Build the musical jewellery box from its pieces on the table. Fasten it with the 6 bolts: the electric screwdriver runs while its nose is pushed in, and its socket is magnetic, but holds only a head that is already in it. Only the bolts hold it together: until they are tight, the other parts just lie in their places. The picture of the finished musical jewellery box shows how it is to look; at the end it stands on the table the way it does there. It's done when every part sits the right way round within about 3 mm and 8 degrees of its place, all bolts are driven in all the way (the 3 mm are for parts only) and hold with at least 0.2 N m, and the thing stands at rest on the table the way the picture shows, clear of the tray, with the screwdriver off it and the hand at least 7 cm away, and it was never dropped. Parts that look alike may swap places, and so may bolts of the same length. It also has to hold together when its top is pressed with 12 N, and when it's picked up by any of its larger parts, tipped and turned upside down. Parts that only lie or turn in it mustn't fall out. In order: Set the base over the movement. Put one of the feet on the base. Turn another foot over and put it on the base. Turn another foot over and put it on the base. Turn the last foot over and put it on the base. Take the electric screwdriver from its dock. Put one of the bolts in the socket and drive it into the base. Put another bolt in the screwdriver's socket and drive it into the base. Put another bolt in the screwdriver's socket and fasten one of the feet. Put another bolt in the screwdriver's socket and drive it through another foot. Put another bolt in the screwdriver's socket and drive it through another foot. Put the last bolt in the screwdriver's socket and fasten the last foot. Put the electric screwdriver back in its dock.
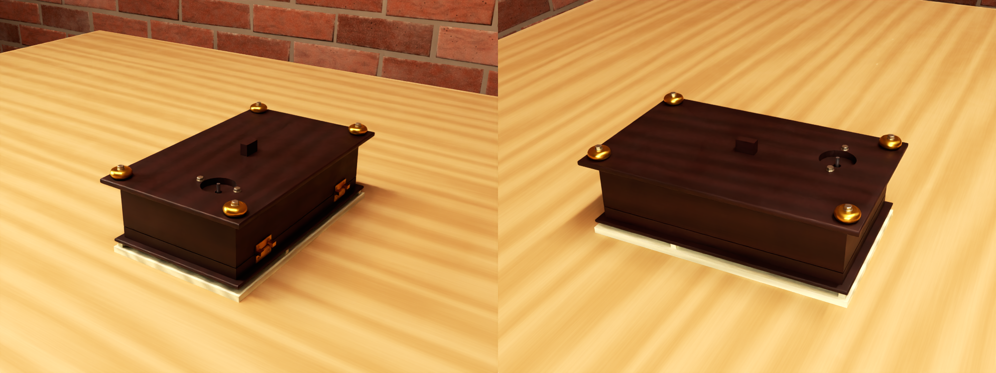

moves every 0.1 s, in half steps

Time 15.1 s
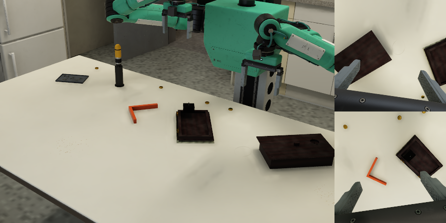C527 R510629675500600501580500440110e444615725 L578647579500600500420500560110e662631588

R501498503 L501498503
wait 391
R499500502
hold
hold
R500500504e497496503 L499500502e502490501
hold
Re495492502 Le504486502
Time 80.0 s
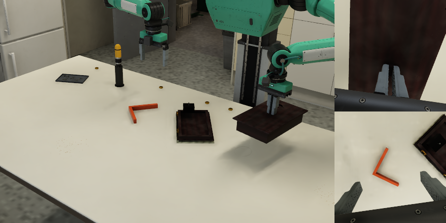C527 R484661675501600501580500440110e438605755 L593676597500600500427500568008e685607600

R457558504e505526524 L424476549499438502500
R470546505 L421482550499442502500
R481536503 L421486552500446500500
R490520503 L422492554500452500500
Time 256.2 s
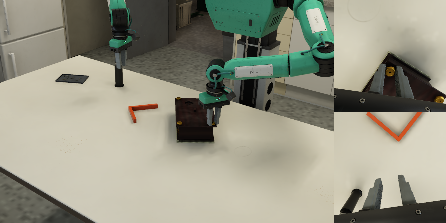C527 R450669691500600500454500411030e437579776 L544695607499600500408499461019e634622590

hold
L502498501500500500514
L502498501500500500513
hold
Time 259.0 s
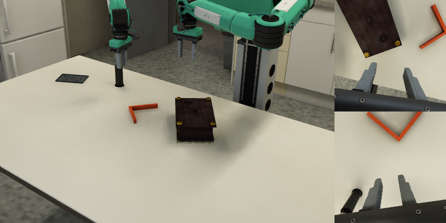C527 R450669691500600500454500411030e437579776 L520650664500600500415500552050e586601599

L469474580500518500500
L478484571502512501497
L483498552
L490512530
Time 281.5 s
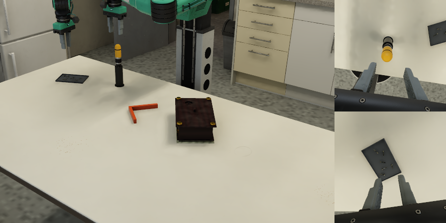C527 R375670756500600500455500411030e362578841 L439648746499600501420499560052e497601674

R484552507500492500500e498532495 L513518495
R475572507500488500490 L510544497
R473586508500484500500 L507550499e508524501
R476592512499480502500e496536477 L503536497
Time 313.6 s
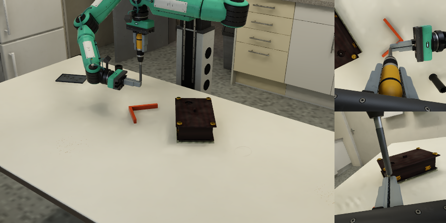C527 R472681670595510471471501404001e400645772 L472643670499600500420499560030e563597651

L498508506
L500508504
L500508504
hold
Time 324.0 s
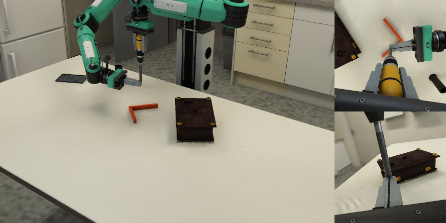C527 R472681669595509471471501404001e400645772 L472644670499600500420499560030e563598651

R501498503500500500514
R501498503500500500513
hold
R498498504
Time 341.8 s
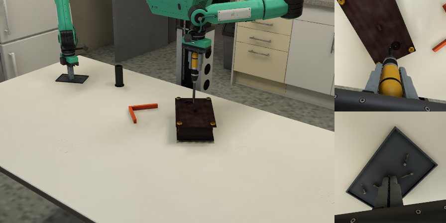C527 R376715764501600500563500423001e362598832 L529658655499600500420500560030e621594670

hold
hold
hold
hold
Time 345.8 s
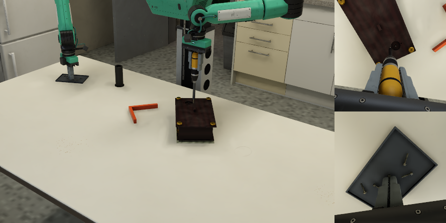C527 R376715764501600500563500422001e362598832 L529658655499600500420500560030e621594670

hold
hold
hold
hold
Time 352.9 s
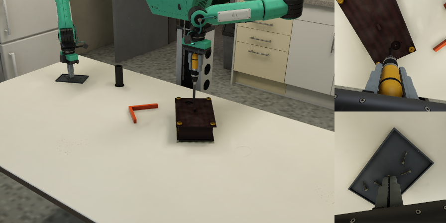C527 R376710763502600499562499422001e362596835 L529659655500600500420500560030e621595670

R533426466497512481500 L501504503
R549434449496516477500 L501506503
R561446436494518474500 L500506500
R567458430495518470500 L500506500
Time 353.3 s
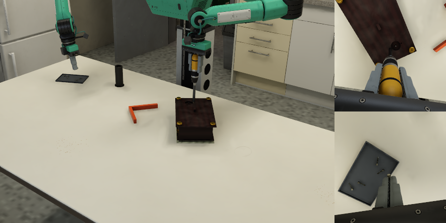C527 R386696753517598495552486416001e362594834 L529660655500600500420500560030e620595670

R573466428497520466500 L500510500
R576470425495522464500e499516450
R575474423497524460500 Le500500500
R576476421498524456500 L503504503
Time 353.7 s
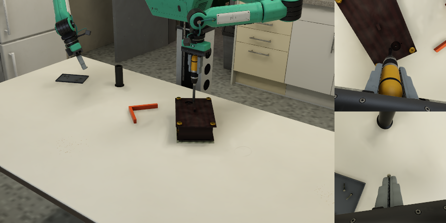C527 R400691738538592489535474410001e361597823 L528661655500600500420500560030e620597670

R577478421502526453500
R577482421503526451500 L501508503
R575482423504524452500e519556447
R574484424507520451500
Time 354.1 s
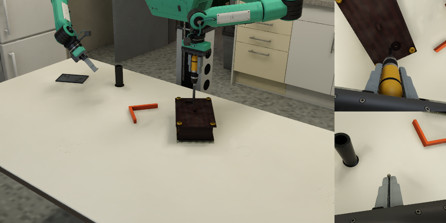C527 R418686718568570480503470405001e364608812 L528661655500600500420500560030e620595670

R575486427507520451500 L502506501
R577488428509518452500e531568446
R575484427510514454500
R575484427510512459500 L501506503
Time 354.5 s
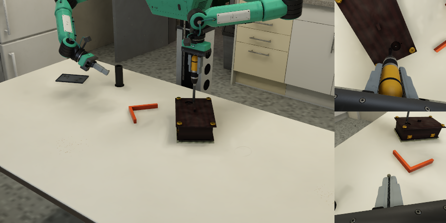C527 R435682702586544475482479404001e371621800 L528661655500600500420500560030e620595670

R574486429509510463500
R576490431508508464500e552554435 L503506503
R579494433508506469500 L504506502
R581496434507504473500 L502506501
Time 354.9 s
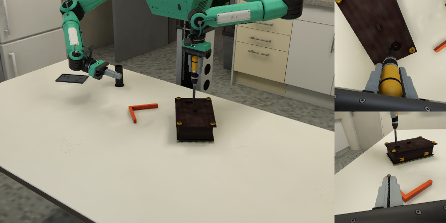C527 R451680686594521472473493404001e382633786 L529661655500600500420499560030e620595670

R582498436506504474500
R575500442505502483500 L500506500
R565502451503502493500
R551502465e536506459 L502506501
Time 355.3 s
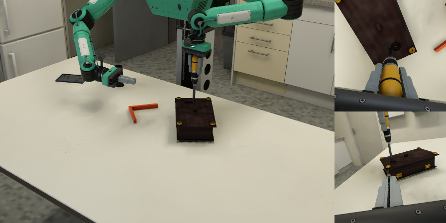C527 R467680673595510471471500404001e395641773 L529662655500600501420499560030e620595670

R534502481 L501506503
R516500493 L501506503
R504498502
L501506503
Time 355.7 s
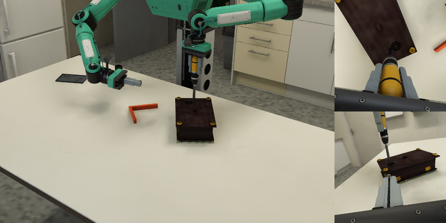C527 R472681670595510471470500404001e398641770 L529662655499600501420499560030e620595670

hold
hold
hold
L499506502
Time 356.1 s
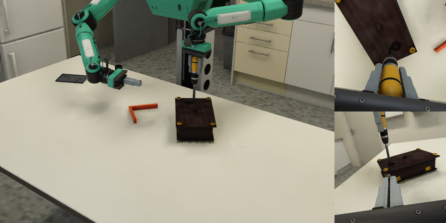C527 R472681670595510471470500404001e398641770 L529662655499600500420499560030e620595670

hold
hold
L502506501
hold
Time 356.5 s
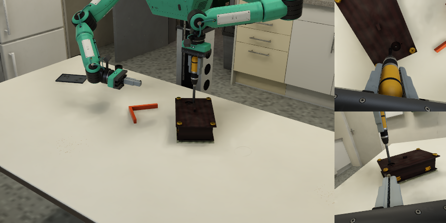C527 R472681670595510471470500404001e398641770 L529662655500600501420499560030e620595670

hold
hold
L501506503
hold
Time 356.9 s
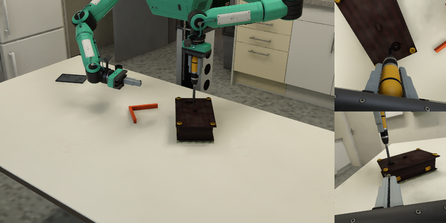C527 R472681670595510471470500404001e398641770 L529662655500600501420499560030e620595670

hold
L501506503
L500506504
hold
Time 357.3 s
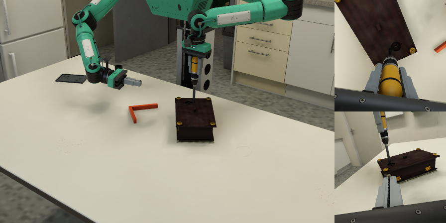C527 R472681670595510471470500404001e398641770 L529662655500600500420499560030e620595670

hold
hold
L501506503
hold
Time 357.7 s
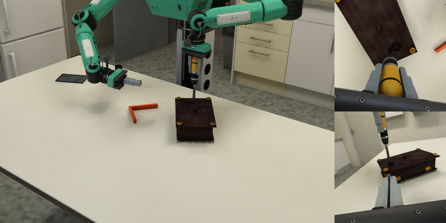C527 R472681670595510471470500404001e398641770 L529663655500600500420500560030e620595670

hold
hold
hold
hold
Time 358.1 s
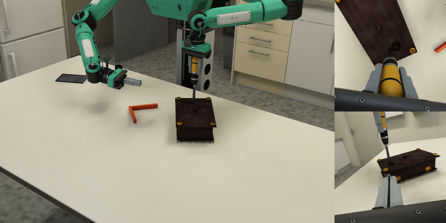C527 R472681670595510471470500404001e398641770 L529663655500600500420500560030e620595670

hold
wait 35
L501502503
L501488503
L501474503
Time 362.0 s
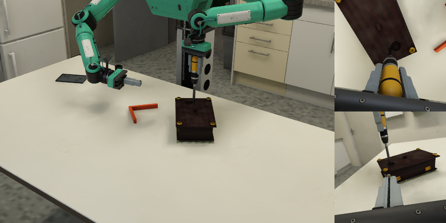C527 R472681670595510471470500404001e398641770 L529661655499600500420499560030e620595670

L498462504
L489452506
L467458512
L442464515
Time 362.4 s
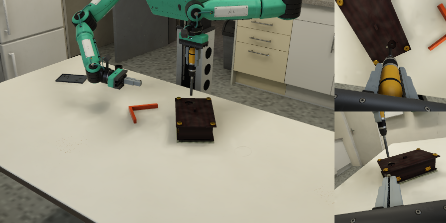C527 R472681670595510471470500404001e398641770 L524653656500600500420500560030e618594668

L423464518
L413462523
L408462523
L407464522
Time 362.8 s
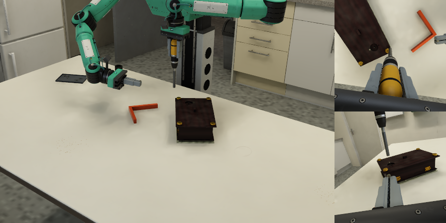C527 R472681670595510471470500404001e398641770 L505645660500600500420500560030e600596659

L407468522e402496464
L407472522
L406474524
L409474528
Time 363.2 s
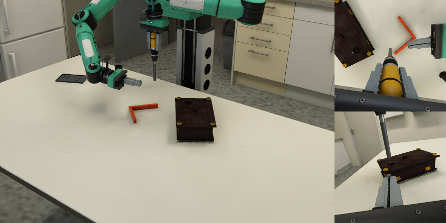C527 R472681670595510471470500404001e398641770 L484640665500600500420500560030e578595652

L417478524
L430486519
L455498514e454498496
R501498503 L479508509
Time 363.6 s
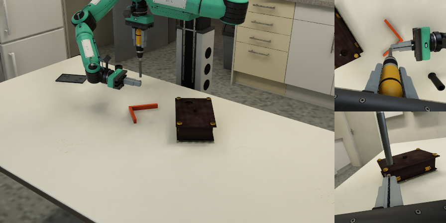C527 R472681670595510471471500404001e398641770 L471639669500600500420500560030e563595650

L494506504499500502500
hold
hold
hold
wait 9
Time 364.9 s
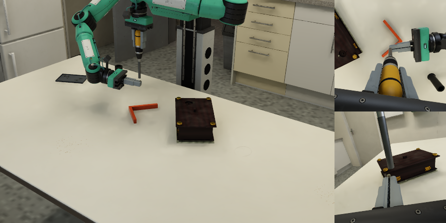C527 R472681670595510471470500404001e398641770 L471640669499600500420499560030e562595650

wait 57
L500498504
L503504508
L506510511
L504508510
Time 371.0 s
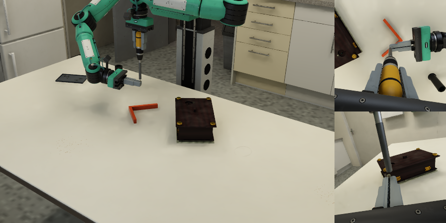C527 R472681670595510471470500404001e398641770 L472642670499600500420499560030e563596651

L501506507
L501504503
L501504503
L501504503
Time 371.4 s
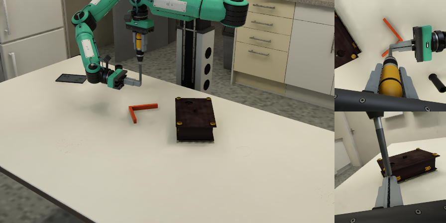C527 R472681670595510471470500404001e398641770 L472643670499600500420499560030e563597651

L501504503
L501506503
L499508502
L498508504
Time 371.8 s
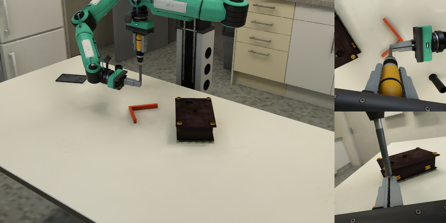C527 R472681670595511471470500404001e398641770 L472644670499600501420499560030e563598651

L498508504
L501508503
hold
hold
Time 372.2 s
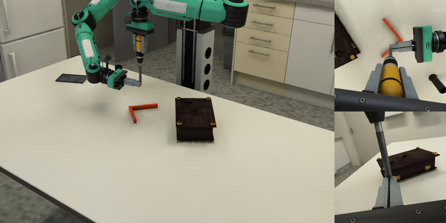C527 R472681670595511471470500404001e398641770 L472645670499600501420499560030e563598651

hold
L499502502
L500498504
L500496504
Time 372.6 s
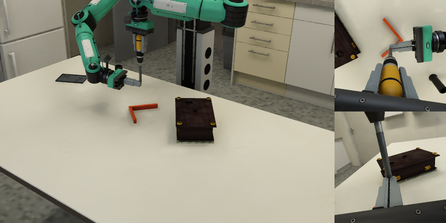C527 R472681670595510471470500404001e398641770 L472644670499600500420499560030e563598651

L501496503
L501496503
hold
hold
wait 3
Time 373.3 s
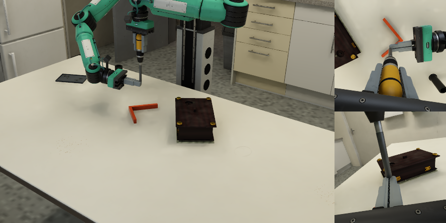C527 R472681670595510471470500404001e398641770 L472644670499600500420499560030e563598651

hold
hold
hold
hold
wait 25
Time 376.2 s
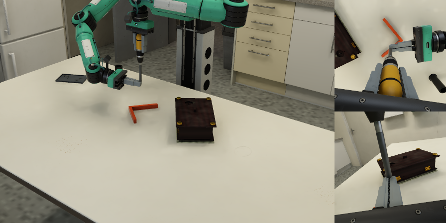C527 R472681670595510471470500404001e398641770 L472644670499600500420499560030e563598651

hold
hold
hold
hold
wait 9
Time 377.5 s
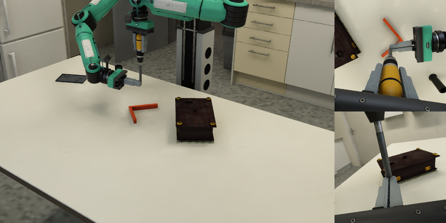C527 R472681670595510471470500404001e398641770 L472644670499600500420499560030e563598651

hold
hold
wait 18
R501498503500500500514
R501498503500500500512
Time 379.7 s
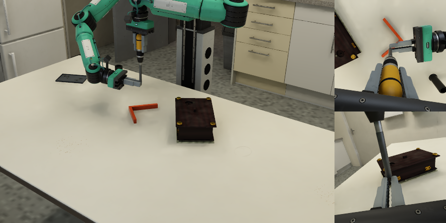C527 R472681670595510471470500404015e398641770 L472644670499600500420499560030e563598651

hold
hold
hold
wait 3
R490496504 L501490503
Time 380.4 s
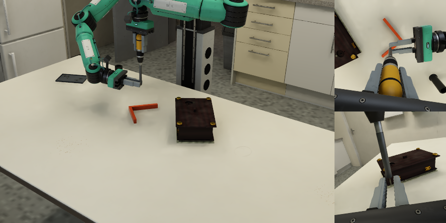C527 R472681670595510471470500404013e398641770 L472644670499600500420499560030e563598651

R475494509 L506476502
R456490519502500505500 L523474496
R439484533506500511500 L551488486
R425484545508500518500 L574500478
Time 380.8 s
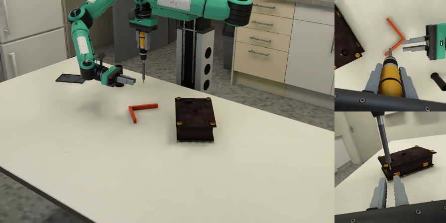C527 R463679673595515471470501405013e391638775 L477641668499600500420499560030e569596651

R419488555512500524500e433436542 L589508474e592496514
R417494566515500528500 L596512472
R413502570516502530500 L596514470
R413510575517502533500e444422548 L594518471
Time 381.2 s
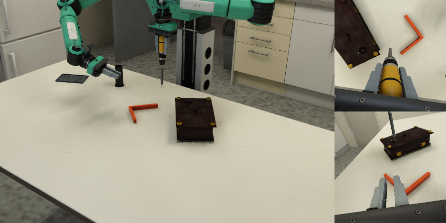C527 R445678687589536472468505405013e376623786 L498644661499600500420499560030e591596655

R415510576518502535500 L592522475
R416512574520504541500 L584524478
R414516573520504545500 L570522483
R414516573522504546500e476404522 L547522491
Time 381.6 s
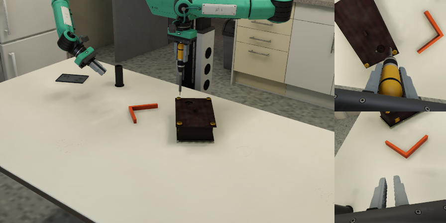C527 R426682703573564477463508407013e367604797 L516650656499600500420499560030e609596663

R417514576522506546500 L523524496e516498509
R421514578522508548500 L506520500
R422518580520506547500e494428521 L499506502
R422524585519506544500e492466536
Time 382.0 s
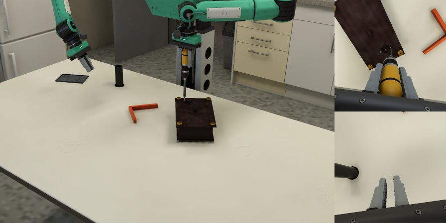C527 R409685719546588486455509411013e364585802 L519654655499600500420499560030e612595664

R426526586518506542500e489494547
R430528586515506538500e489516558 Le494504498
R435530586512506533500e490532567
R441536586511506531500e492538566 Le496508498
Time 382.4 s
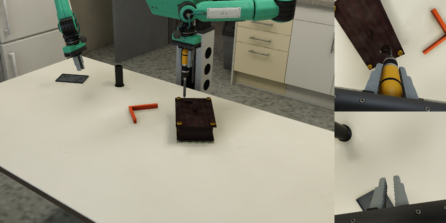C527 R394692738519598494449505414013e361587816 L519655655499600500420499560030e612596664

R444540583509506530500e497538559
R455550579508504523500
R464558572507504516500 L501500503
R474552552503502510500
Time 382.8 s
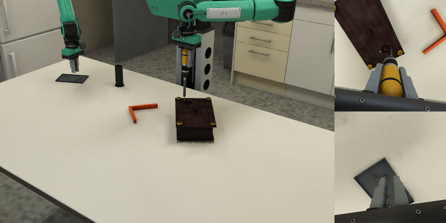C527 R383702755502600500445501416013e361593828 L518654655499600500420500560030e612596664

R488544530e504534517
R497528514
R500512506
hold
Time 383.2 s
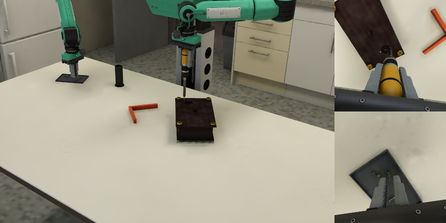C527 R381709759500600500445500416013e362598830 L518654655499600500420500560030e612596664

hold
hold
R501498503
hold
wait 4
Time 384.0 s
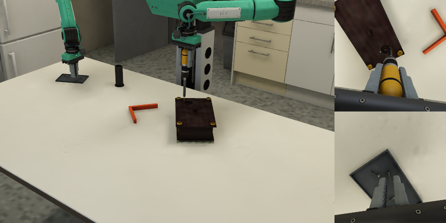C527 R382709759500600500445500416013e362598830 L518654655499600500420500560030e612596664

hold
hold
hold
hold
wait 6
